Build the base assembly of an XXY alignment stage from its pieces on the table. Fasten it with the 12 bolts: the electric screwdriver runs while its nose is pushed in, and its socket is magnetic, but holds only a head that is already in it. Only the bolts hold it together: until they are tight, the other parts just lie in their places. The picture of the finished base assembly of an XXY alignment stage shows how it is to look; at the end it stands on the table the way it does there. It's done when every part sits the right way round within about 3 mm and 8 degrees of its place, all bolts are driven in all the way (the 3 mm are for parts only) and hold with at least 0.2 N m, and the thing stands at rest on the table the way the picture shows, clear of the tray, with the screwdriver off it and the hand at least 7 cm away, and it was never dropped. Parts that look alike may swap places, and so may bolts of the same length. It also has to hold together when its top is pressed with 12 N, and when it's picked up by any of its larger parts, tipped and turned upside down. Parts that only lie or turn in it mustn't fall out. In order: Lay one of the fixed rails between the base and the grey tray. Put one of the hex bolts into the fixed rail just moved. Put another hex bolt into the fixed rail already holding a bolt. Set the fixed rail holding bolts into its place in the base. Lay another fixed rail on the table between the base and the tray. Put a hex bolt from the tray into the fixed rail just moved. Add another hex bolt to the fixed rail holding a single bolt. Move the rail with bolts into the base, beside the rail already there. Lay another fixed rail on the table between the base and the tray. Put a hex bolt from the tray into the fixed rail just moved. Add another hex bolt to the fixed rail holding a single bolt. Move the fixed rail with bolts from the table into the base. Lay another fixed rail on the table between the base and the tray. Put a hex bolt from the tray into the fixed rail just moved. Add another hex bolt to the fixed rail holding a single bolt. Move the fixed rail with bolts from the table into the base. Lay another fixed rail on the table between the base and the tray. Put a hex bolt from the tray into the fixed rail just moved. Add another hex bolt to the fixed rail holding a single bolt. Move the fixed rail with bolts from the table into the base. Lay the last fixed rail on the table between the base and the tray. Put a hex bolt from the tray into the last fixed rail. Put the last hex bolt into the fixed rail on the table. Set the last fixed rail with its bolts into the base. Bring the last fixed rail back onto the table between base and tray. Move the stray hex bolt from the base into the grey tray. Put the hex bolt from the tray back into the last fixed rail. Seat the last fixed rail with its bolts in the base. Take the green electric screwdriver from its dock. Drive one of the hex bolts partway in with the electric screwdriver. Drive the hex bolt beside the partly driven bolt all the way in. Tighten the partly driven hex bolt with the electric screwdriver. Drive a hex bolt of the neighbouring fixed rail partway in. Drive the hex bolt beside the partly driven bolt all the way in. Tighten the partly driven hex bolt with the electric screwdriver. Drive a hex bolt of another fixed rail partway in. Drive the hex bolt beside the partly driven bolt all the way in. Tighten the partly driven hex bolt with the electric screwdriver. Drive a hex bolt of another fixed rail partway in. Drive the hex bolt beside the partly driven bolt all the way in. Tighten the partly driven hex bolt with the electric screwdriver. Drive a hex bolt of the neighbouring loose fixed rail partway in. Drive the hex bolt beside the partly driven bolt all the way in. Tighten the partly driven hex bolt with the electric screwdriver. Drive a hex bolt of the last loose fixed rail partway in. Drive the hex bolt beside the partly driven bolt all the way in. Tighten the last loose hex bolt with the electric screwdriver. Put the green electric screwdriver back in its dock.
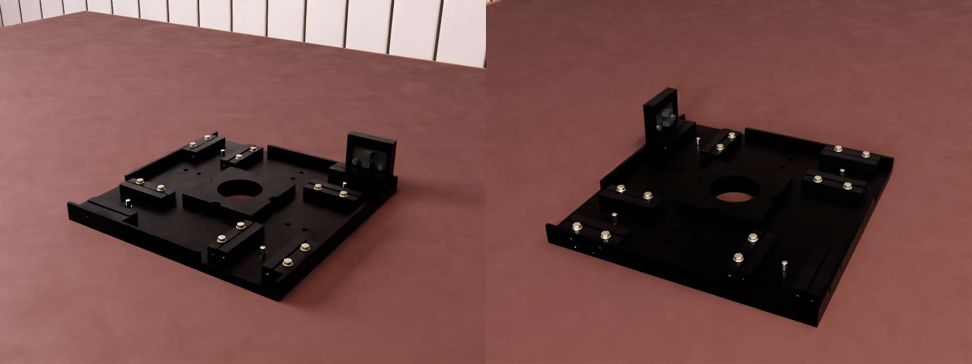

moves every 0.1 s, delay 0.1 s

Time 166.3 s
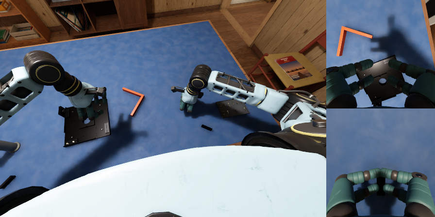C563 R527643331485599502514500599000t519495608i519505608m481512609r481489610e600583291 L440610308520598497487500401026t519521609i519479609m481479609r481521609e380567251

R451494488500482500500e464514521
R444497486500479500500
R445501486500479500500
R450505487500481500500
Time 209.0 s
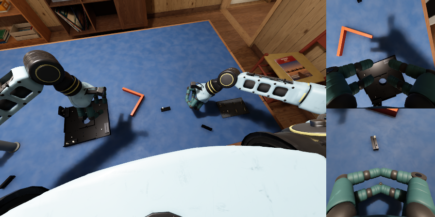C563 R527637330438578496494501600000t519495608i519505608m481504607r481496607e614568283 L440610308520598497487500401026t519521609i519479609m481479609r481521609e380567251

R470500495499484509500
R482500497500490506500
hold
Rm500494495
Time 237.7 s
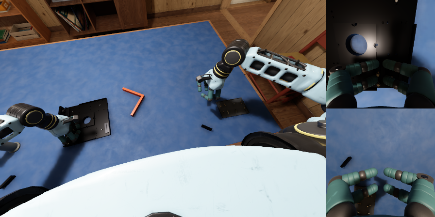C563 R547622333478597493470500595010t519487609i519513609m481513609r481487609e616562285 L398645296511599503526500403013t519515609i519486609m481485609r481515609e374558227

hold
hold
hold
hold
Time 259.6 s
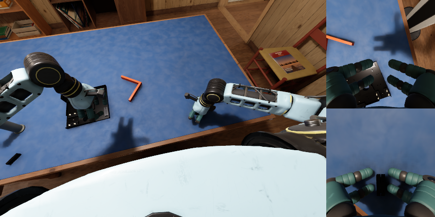C564 R542652318487599506544500590025t519479609i519521609m481521609r481479609e612576280 L439613303520598498488500401026t519521609i519479609m481479609r481521609e379569246

hold
R501500499t500505500i500495500m500495500r500505500
hold
Rt500505500i500495500r500505500
Rt500505500i500495500m500495500r500505500
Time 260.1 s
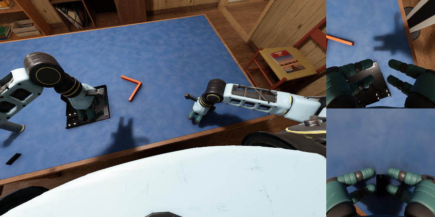C564 R542652318487599506544500590018t519483609i519517609m481517609r481483609e612576280 L439613303520598498488500401026t519521609i519479609m481479609r481521609e379569246

Rt500505500i500495500m500495500r500505500
Rt500505500i500495500r500505500
Rt500505500i500495500m500501500r500499500
Rt500505500i500495501r500499500
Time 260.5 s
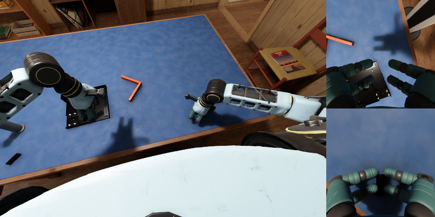C564 R542652318487599506544500590007t519489609i519512609m481514609r481487610e612576280 L439613303520598498488500401026t519521609i519479609m481479609r481521609e379569246

Rt500505500i500495500
Rt500505500i500495500
Rt500500499i500499499m500498499r500502499
Rt500501498i500497497m500495498r500505497
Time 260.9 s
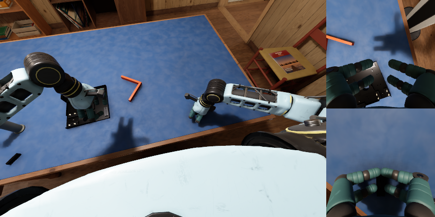C564 R542652318487599506544500590000t519494610i519507609m481515609r481486610e612576280 L439613303520598498488500401026t519521609i519479609m481479609r481521609e379569246

hold
Rt500503498i500496497m500495498r500505497
Rr500504499
Rr500504499
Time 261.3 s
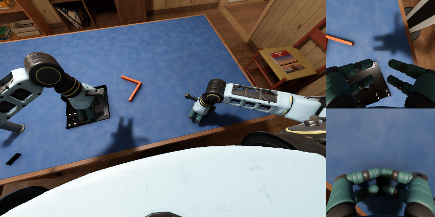C564 R542652319487599506544500590000t519494608i519506608m481512608r481488608e612576280 L439613303520598498488500401026t519521609i519479609m481479609r481521609e379569246

Ri500496497m500496498r500505498
Rt500503498i500495497m500495498r500505497
Rm500494497r500506497
Ri500494496r500506496
Rt500504497m500493496r500507496
Ri500493495r500508495
Rt500505497m500492495
Ri500492494r500509494
Rt500505496m500491494
Rt500505496i500491493m500490494r500510493
Rt500506496m500490494r500511493
Rt500506495i500491492m500489492r500511492
R500500500m500489492
R500498500m500489493
R500495500t500506496i500491493
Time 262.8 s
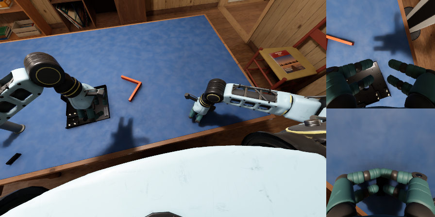C564 R542652319487599506544500590000t519495607i519505607m481512608r481488608e612576280 L439613303520598498488500401026t519521609i519479609m481479609r481521609e379569246

R500491500e502493503
R500486499
R500479499m500489492
R500473500
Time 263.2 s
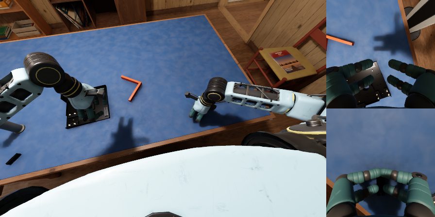C564 R542649319487599507544500590000t519495608i519505608m481512609r481489608e613575280 L439613303520598498488500401026t519521609i519479609m481479609r481521609e379569246

R500467500
R499462499
R500460499
R500461498
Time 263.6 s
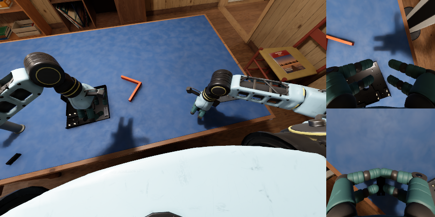C564 R542637319487599507544500590000t519495608i519505608m481512609r481489608e615569281 L439613303520598498488500401026t519521609i519479609m481479609r481521609e379569246

R500468499
R500476499
R500485499
hold
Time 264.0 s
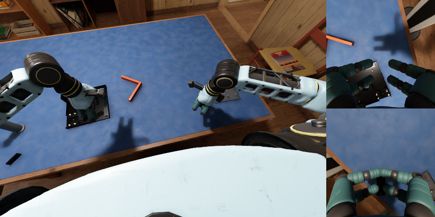C564 R542629319487599507544500590000t519495608i519505608m481512609r481489608e615566281 L439613303520598498488500401026t519521609i519479609m481479609r481521609e379569246

hold
R500498499
hold
hold
hold
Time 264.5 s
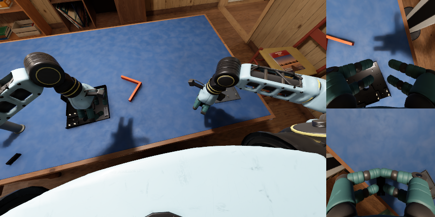C564 R542628319487599506544500590000t519495608i519505608m481512609r481489608e615566281 L439613303520598498488500401026t519521609i519479609m481479609r481521609e379569246

B504500500
B514501500
B528502500
B539503500
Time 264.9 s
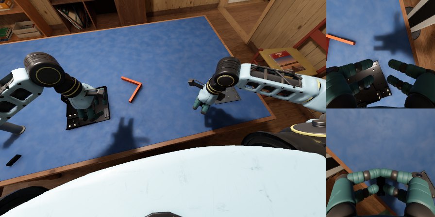C564 R540628322487599507544499590000t519495608i519505608m481512609r481489608e614566286 L438613307520598498488501401026t519521609i519479609m481479609r481521609e378569251

B544503501
B541503501
B531502500
B516501500
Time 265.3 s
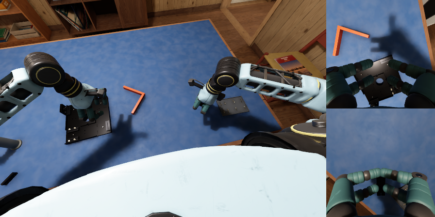C564 R541631322487599506544500590000t519495608i519505608m481512609r481489608e615568283 L438616308520598497488499401026t519521609i519479609m481479609r481521609e378571249

hold
R501498495501500500500
hold
R499501502
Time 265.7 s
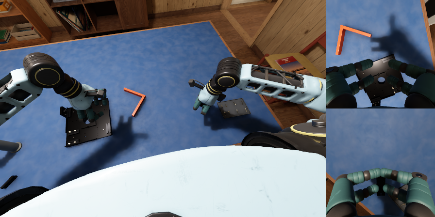C563 R543625320487599507545499589000t519495608i519505608m481512609r481489608e616563283 L440610306520598498487500401026t519521609i519479609m481479609r481521609e379566251

hold
hold
hold
hold
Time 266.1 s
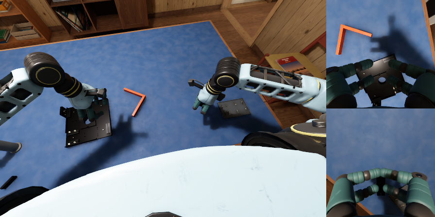C564 R543625321487599507545500589000t519495608i519505608m481512609r481489608e616563282 L440610307520598497487500401026t519521609i519479609m481479609r481521609e379566250

hold
hold
hold
hold
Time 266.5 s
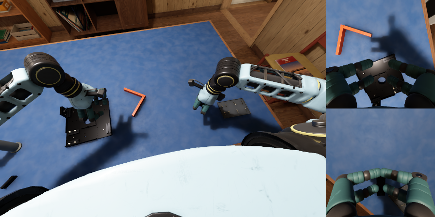C563 R543625321487599507545500589000t519495608i519505608m481512609r481489608e616563283 L440610307520598497487500401026t519521609i519479609m481479609r481521609e379566251

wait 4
R498500499500499500500
R495501499500498500500
R490503499500495500500
R483506500500492500500
